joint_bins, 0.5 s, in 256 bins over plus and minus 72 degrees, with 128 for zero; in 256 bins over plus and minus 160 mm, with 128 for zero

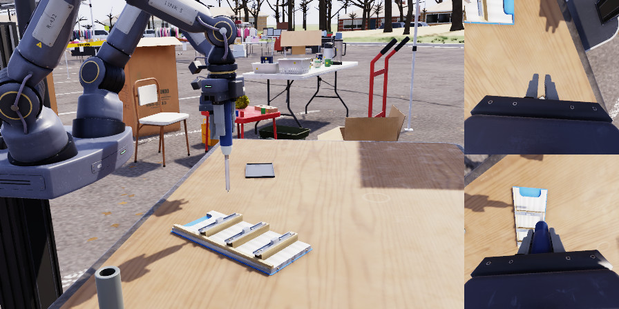R joints -27 42 -15 82 -11 61 43, 528 -94 1004, 1 -1 -100, 38 93 0, 30. L joints -10 33 -13 109 2 39 55, 436 159 927, 0 -25 -97, -84 53 -13, 12. Torso joints 552. Base. Camera 775 -1106 1231, -22 94 -27, 98 22 -4

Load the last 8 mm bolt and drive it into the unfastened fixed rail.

138 130 128 132 127 118 116 0 107 129 115 132 107 129 143 29 128 128 128 128
